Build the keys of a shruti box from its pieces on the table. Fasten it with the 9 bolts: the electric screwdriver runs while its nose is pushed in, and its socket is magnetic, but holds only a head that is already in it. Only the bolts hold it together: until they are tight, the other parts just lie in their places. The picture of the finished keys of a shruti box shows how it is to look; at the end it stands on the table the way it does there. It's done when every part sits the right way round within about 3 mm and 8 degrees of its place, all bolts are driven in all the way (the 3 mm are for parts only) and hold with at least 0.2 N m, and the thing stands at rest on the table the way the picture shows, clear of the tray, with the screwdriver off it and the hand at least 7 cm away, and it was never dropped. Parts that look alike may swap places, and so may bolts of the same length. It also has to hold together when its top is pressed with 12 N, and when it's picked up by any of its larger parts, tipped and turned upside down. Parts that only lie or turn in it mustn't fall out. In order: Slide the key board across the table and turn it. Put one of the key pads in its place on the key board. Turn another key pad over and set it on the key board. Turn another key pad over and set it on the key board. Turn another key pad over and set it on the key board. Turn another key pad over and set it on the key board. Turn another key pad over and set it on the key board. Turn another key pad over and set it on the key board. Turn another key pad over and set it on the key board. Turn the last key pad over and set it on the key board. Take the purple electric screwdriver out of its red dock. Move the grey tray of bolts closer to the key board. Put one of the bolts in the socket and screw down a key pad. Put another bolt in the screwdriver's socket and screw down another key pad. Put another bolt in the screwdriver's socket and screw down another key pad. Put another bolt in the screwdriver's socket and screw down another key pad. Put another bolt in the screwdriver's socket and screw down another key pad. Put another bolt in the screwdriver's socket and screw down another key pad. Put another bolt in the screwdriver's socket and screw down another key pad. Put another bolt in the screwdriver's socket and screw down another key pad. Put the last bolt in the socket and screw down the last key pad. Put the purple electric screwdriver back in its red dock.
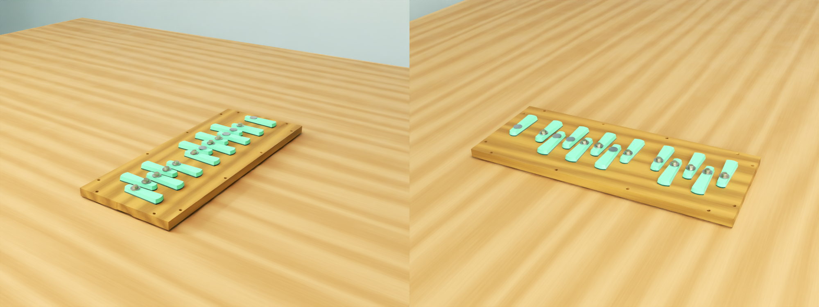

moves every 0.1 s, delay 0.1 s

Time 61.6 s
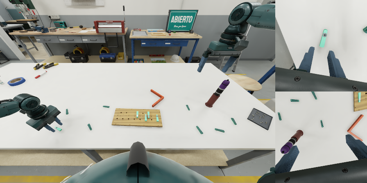C542 R594565353500600500400500502110e614515281 L390634315500600501539499592032e370548249 E500542

L500500500
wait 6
L500501500
L498503501
L497507501
L497512502
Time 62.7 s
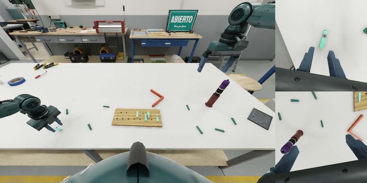C542 R594565353500600500400500502110e614515281 L389636316500600501539499592032e370549250 E500542

L497515502500500501500
L498514502
L498511501
L499508500
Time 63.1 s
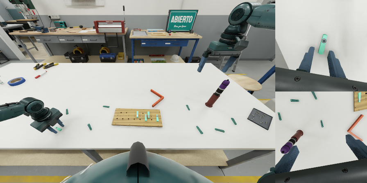C542 R594565353500600500400500502110e614515281 L388641316499600500539500592032e371550253 E500542

L500505500
hold
hold
L500500500500500500468
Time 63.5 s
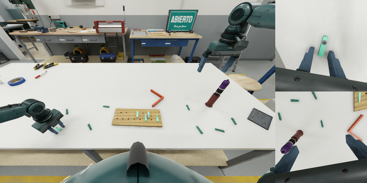C542 R594565353500600500400500502110e614515281 L388642316499600501539500592032e371550253 E500542

hold
hold
hold
hold
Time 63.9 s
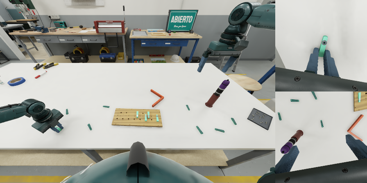C542 R594565353500600500400500502110e614515281 L388642316499600501539500592013e371550253 E500542

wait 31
R500500500500500500460
R500504500500500500460 L500497500
R500509500500500500460 L500492500
R500518500500500500460 L502485501
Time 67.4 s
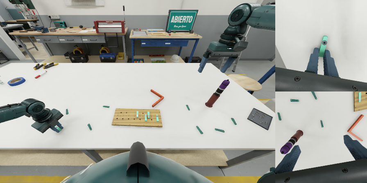C542 R594567353500600500400500502092e615516281 L388641316499600501539500592013e371550252 E500542

R500526499500500500460 L505480502500501500500
R501530499500500500460 L516481502500504500500
R501532499500500500460 L529487502499507500500
R500532500500500500467 L542493504500510500500e504497518
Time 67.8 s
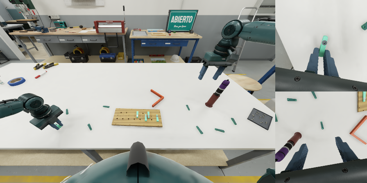C542 R595580353500600500400500502056e617521282 L395633317499600501544500590013e371549253 E500542

R499532501 L550497505500513500500
R499532501e503517503 L552498505500514500500
R500532499 L552498505499513499500e512500532
R501532498 L552497506500513499500
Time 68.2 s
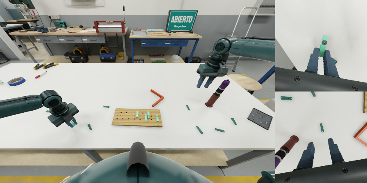C542 R594596353500600499400500502032e618527283 L421631320499600501563500578013e375548265 E500542

R501532498 L551497507500513499500
R500533498 L551498507500513500500
R500533499 L551498506500514500500e525500537
R500533500 L552498506500514500500
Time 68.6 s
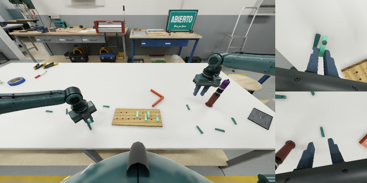C542 R594609352500600499400500502032e618533284 L441631322499600501576500564013e384549281 E500542

R500532501 L553498506500513499500
R500532501 L553499505500513499500
R501531501e495511506 L552499504500513500500e537501532
R501530500 L553499504500513500500
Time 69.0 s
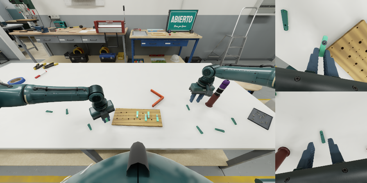C542 R595623352500600499400500502032e616538287 L465629325500600500588500548013e400549296 E500542

R500527500 L553498505500513499500
R498521500 L553498505500513499500
R499514501 L553499506501514500500e547502521
R500507501 L553499506501514500500
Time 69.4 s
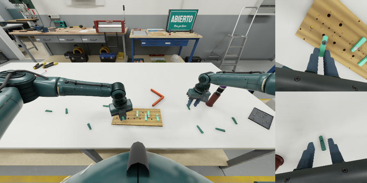C542 R594631353500600500400500502032e615542289 L488628327500600500596500529013e420550307 E500542

R500503500 L551498505500513499500
L550497505500513499500
L551498505501513500500e549502506
L549500504501512500500
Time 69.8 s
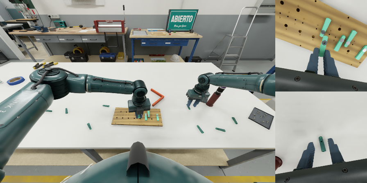C542 R594632353500600500400500502032e615543289 L511627329500600500600500509013e441552311 E500542

L543503504500511499500
L531510504500508499500
L517516503501505500500
L507516502
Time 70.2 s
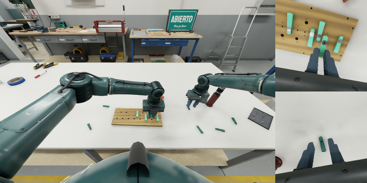C542 R594633353500600500400500502032e614543289 L525632330500600500600500496013e456557310 E500542

L501512501
L499507501
L499503501
hold
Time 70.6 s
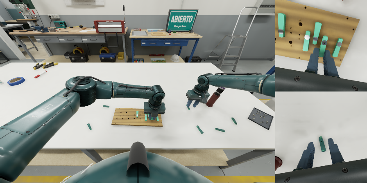C542 R594633353500600500400500502032e615543289 L526635331500600501600500496013e457559310 E500542

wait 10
R500501500 L500501500
R500504500 L500502500
R501508502 L500504500
R501512503 L500505499
R500514502 L500506499500499500500
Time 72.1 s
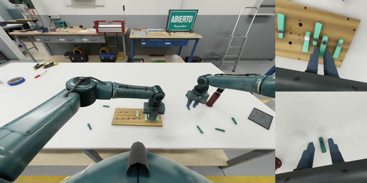C542 R594636353500600500400500502032e613545290 L526637331500600501600500496013e457560309 E500542

R501514502 L500505500
R500511501 L500504500
R500507501
R500504500
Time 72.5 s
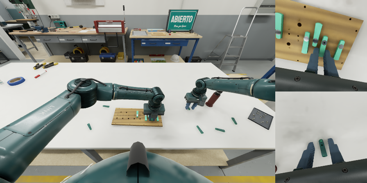C542 R595640354500600500400500502032e612548292 L526638331500600501600500496013e457561309 E500542

L500501500
R500501500500501500500
R500500500500501500468
hold
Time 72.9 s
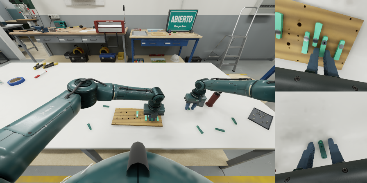C542 R595641354500600500400500503032e612548292 L526638331500600501600500496013e457561309 E500542

hold
hold
hold
hold
